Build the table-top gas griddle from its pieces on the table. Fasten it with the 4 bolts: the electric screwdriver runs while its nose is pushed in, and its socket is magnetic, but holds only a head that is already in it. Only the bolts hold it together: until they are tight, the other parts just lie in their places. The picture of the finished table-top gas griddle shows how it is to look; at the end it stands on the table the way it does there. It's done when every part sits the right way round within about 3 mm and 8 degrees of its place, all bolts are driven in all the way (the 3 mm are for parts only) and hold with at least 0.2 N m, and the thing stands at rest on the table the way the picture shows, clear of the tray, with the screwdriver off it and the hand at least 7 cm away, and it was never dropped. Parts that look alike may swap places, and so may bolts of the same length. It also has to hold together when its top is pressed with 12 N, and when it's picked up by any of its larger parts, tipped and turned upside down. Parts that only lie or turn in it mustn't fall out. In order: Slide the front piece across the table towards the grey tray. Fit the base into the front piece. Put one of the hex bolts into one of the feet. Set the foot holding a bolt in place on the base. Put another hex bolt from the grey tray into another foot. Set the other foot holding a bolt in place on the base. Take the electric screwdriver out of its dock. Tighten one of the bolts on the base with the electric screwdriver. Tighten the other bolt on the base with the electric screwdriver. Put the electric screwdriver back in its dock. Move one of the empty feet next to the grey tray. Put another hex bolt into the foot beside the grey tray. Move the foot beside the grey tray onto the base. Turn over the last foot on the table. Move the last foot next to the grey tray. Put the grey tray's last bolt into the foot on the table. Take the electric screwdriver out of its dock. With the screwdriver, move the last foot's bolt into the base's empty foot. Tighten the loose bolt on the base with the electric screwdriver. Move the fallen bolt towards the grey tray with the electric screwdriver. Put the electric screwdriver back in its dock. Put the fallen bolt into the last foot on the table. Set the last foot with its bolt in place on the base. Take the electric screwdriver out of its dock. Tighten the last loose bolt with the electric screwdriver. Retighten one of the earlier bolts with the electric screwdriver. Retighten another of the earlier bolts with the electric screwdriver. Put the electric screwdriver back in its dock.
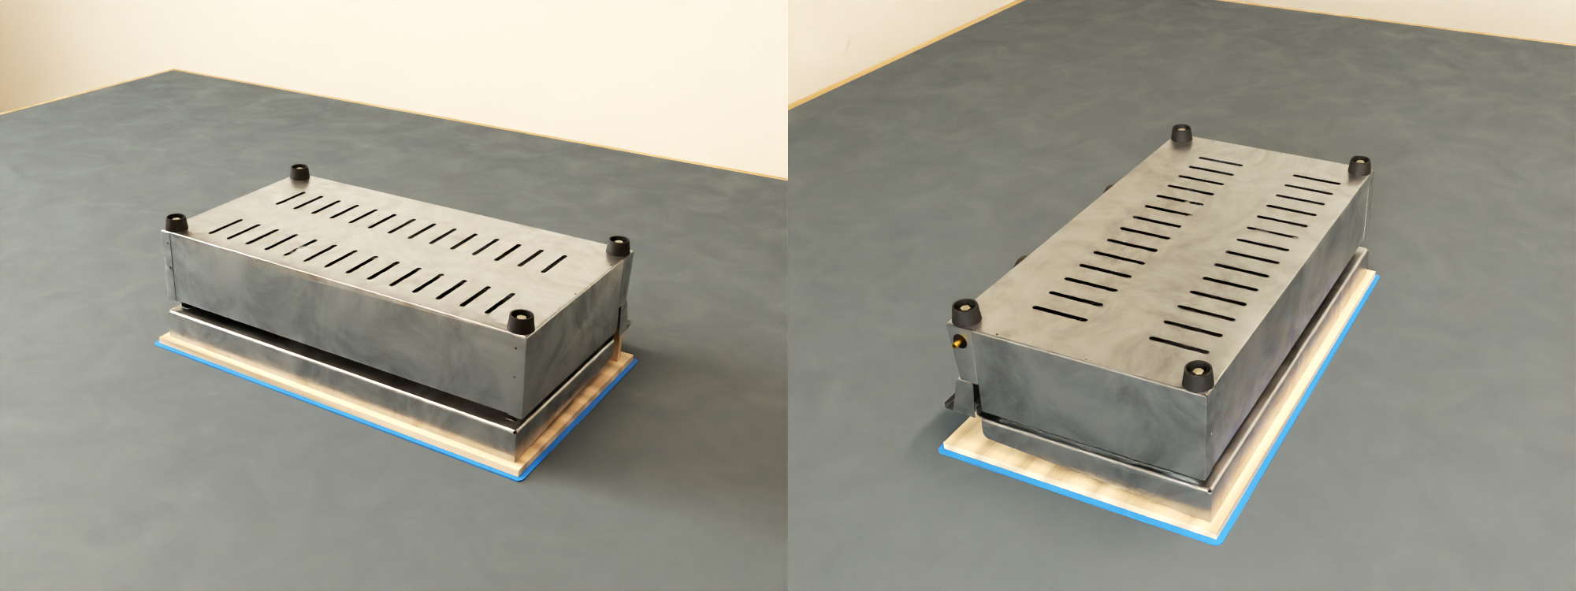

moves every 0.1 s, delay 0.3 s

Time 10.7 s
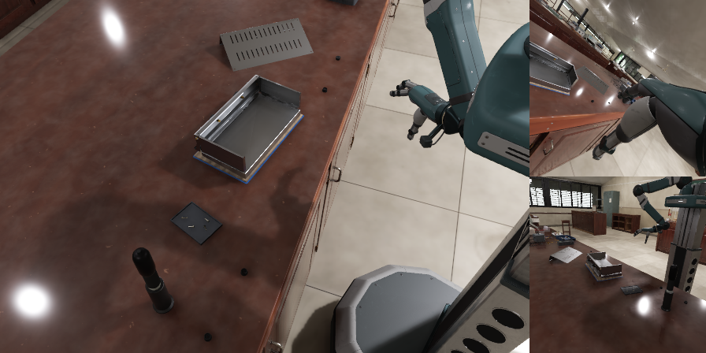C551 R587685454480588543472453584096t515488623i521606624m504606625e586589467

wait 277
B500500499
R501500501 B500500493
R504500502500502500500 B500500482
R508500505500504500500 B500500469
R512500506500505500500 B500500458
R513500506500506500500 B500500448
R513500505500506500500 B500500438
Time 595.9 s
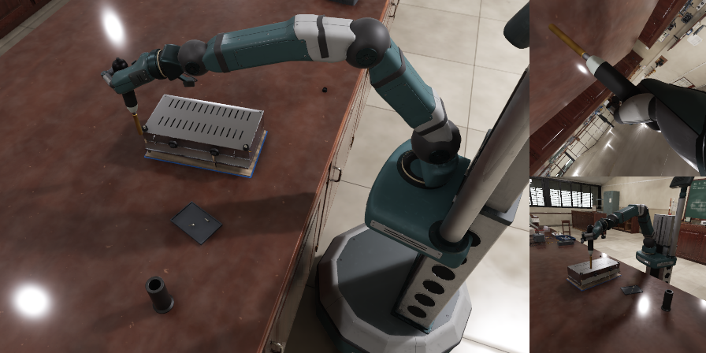C551 R407656469430517569433517427000t536565602i520535571m505536571e550628444

R500512503
hold
R501500500
hold
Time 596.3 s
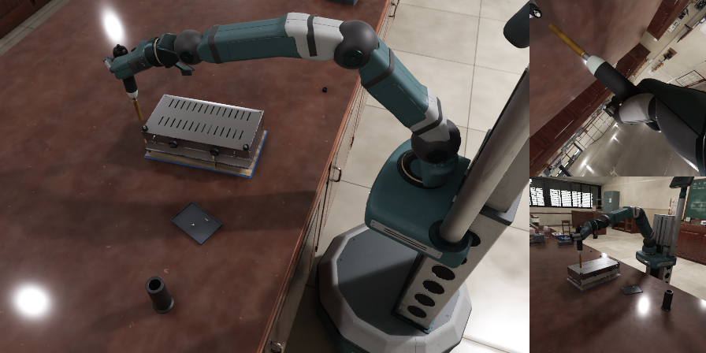C551 R406661478433518572430517430000t536565602i520535571m505536571e547631447

hold
hold
hold
hold
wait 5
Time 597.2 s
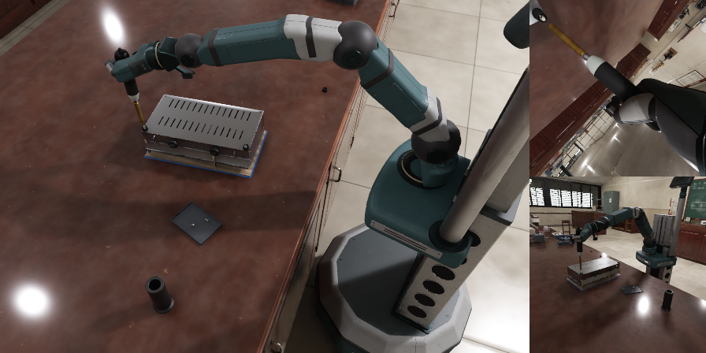C551 R406661478433518572430517430000t536565602i519535571m505536571e547631447

hold
hold
hold
hold
Ri502511483
hold
hold
hold
hold
hold
hold
hold
hold
hold
hold
Ri501511483
hold
hold
hold
hold
hold
hold
hold
hold
hold
Rt497509495
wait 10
Rt498509493i502511484
hold
hold
hold
hold
hold
Rt498508495
hold
hold
hold
hold
hold
hold
hold
hold
hold
Rt498508496
hold
hold
hold
hold
hold
hold
Rt497509494
hold
Ri501511483
hold
R501500500
R501503500
R501506499
R502508499t498509494
R502507499
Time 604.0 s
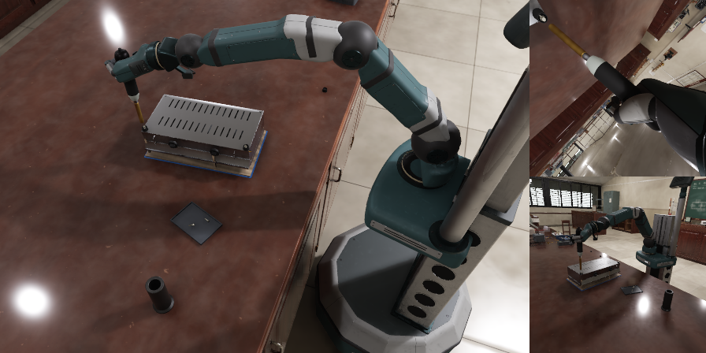C551 R406662478433518572430517430000t536565603i519535571m505536571e547631447

R502503500
hold
hold
hold
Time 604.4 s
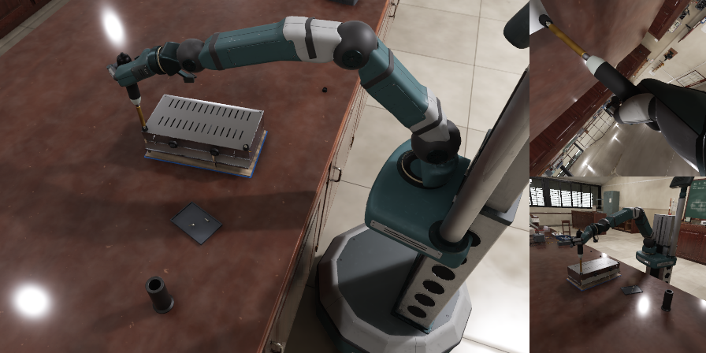C551 R406664478433518572430517430000t536565602i519535571m505536571e547631447

hold
hold
Ri502511483
hold
hold
Rt497508493
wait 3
Rt498507496
hold
hold
Rt498507496
hold
R500500500t498507496
R500501500
R500502500
R500501500
R500501500t498507496
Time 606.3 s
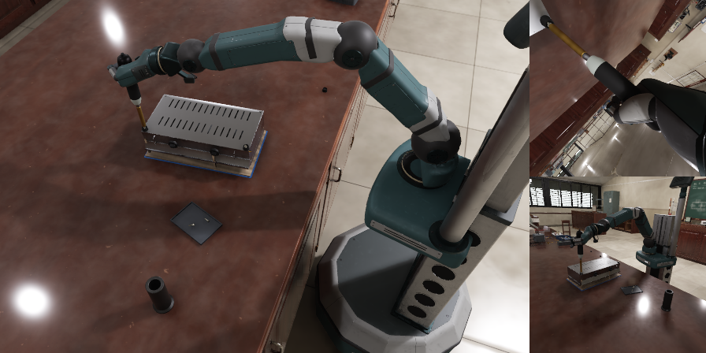C551 R406665478433518572430517430000t536566601i520535571m505536571e547631447

R499501501
R499502501
hold
R500502500500500500500
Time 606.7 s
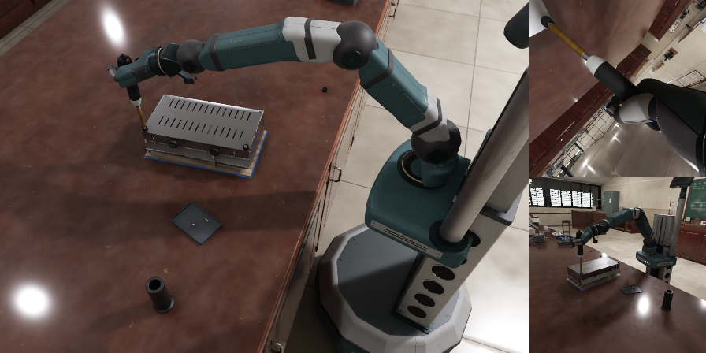C551 R406665478433518572430517430000t536565602i520535571m505536571e547631447

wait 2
R500501501
hold
R500502501
R499503501
R499504501i501511484
hold
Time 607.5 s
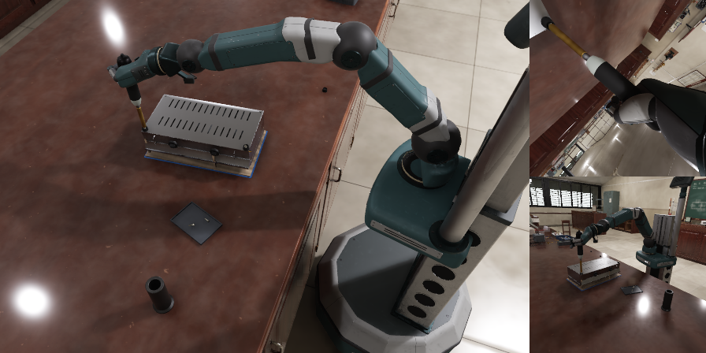C551 R406665478433519572430517430000t536565602i520535571m505536571e546631447

R500504501
R499504501
R499504501
R499503501
R500504501i502511484
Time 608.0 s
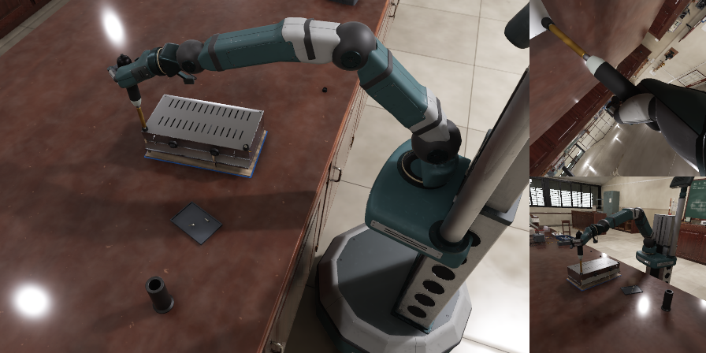C551 R406666478433519572430517430000t536565602i519535571m505536571e546632447

hold
hold
R500504501
R499505501
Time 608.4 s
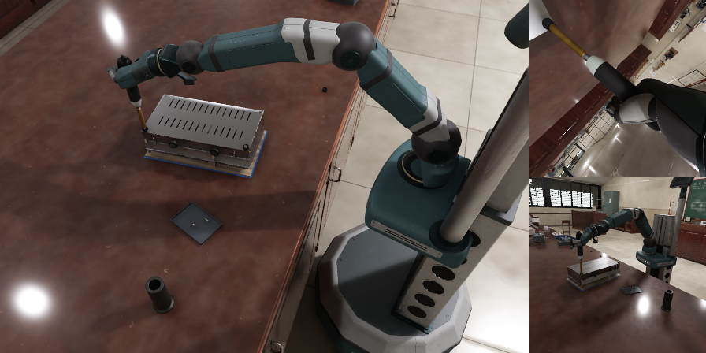C551 R406666478433519572430517430000t536565602i520535571m505536571e546632447

hold
hold
R500505501t497508495
hold
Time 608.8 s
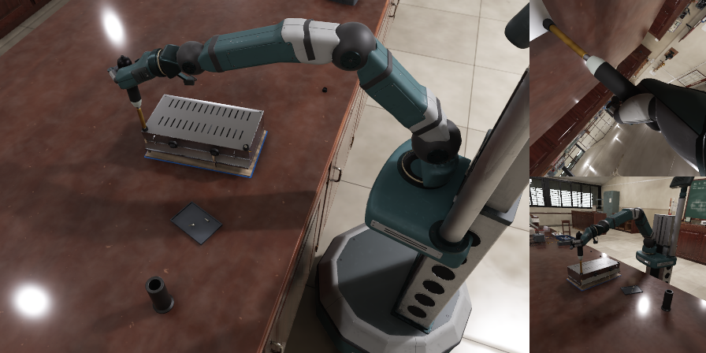C551 R406667478433519572430517430000t536565602i520535571m505536571e546632447

hold
hold
hold
R499505501
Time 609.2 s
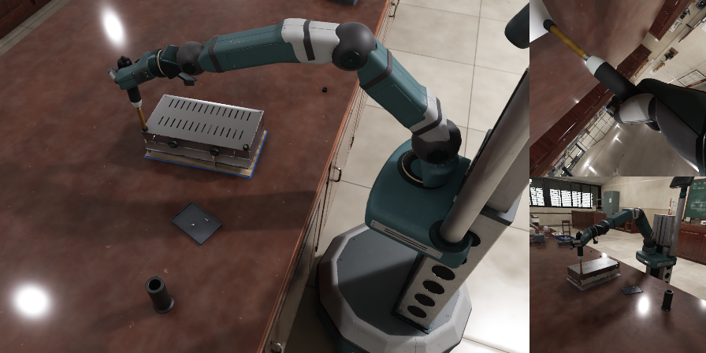C551 R406667478433519572430517430000t536565602i520535571m505536571e546632447

hold
Rt498508495
R500505502
hold
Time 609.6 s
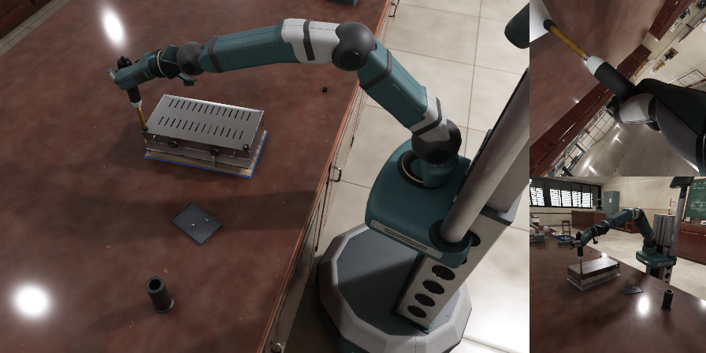C551 R406667478433519572430517430000t536565602i520535571m505536571e546632447

hold
R499505501
R499506501
hold
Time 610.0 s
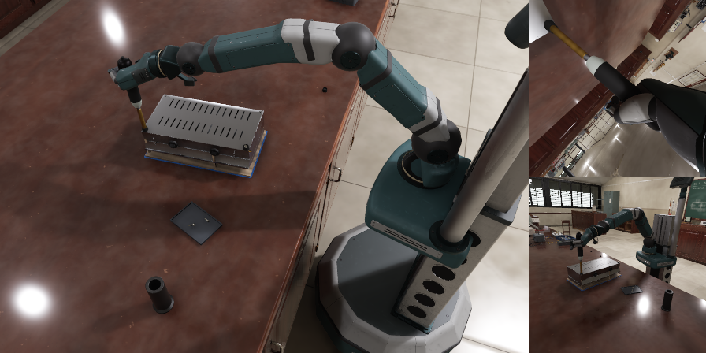C551 R406667478433519572430517430000t536565602i520535571m505536571e546632447

hold
hold
hold
hold
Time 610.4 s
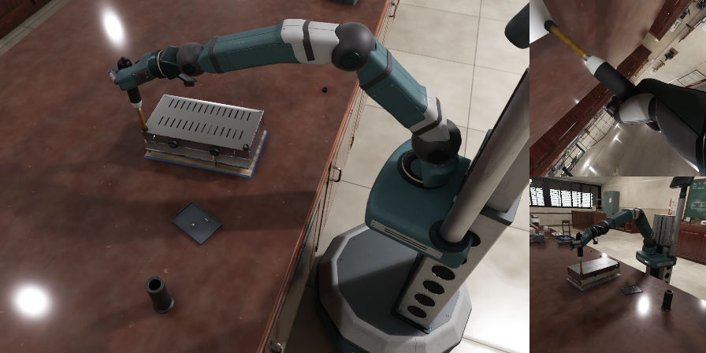C551 R406667478433519572430517430000t536565602i520535571m505536571e546632447

R500505502m501509478
R500506502
hold
hold
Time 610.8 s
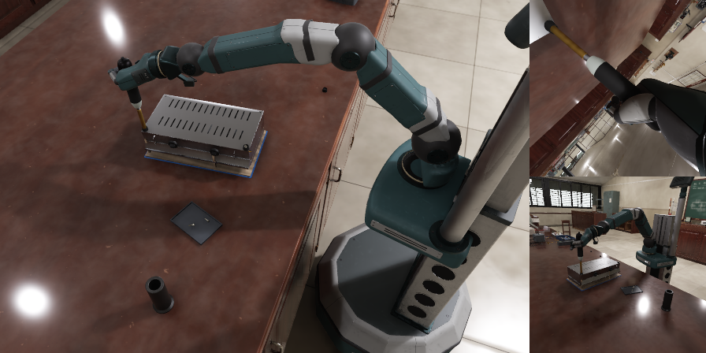C551 R406668478433519572430517430000t536565602i520535571m505536571e546632447

hold
hold
hold
R499506501
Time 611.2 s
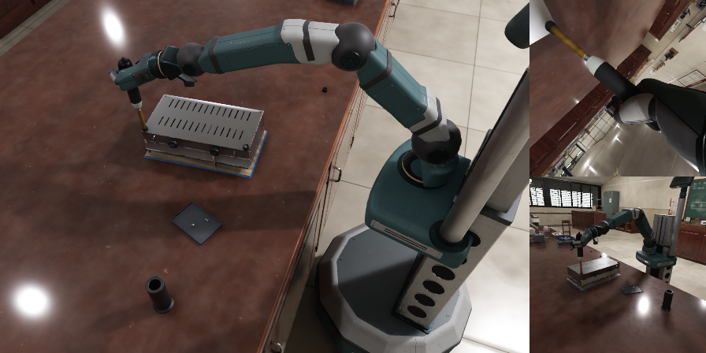C551 R406668478433519572430517430000t536565602i520535571m505535571e546632447

hold
hold
hold
hold
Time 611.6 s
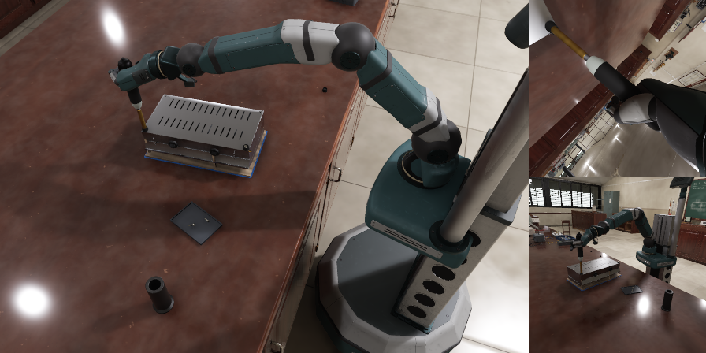C551 R406668478433519572430517430000t536565602i520535571m505535571e546632447

hold
R500506504
hold
hold
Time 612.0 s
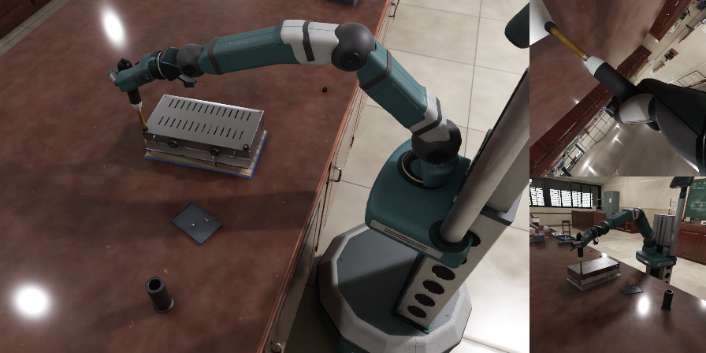C551 R406668478433519572431517430000t536565602i519535571m505535571e546632447

hold
hold
hold
Rm501509479
